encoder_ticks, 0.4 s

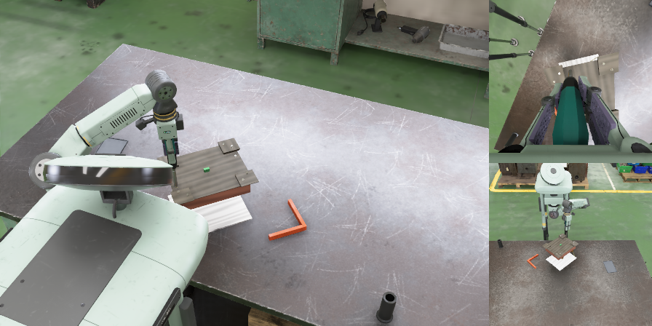R joints -83 113 57 110 55 109 -161, 568 127 326, 0 -1 -100, 86 51 0, 27. Torso joints 615. Base. Camera -470 -560 1448, 67 29 -69, 39 -92 -1
1099,3332,2697,3300,2675,3292,220,27,615,0,0,2048

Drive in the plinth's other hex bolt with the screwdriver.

1097,3329,2700,3305,2678,3288,219,0,615,0,0,2048
